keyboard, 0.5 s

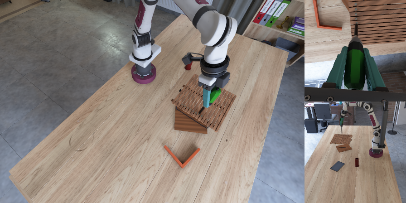R 205 405 239, 26 95 -14, 71 -9 70, 31. Camera 725, 0 87 50, 100 0 0

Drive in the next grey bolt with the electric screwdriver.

> d10 r2 w7 k4 j3 x30
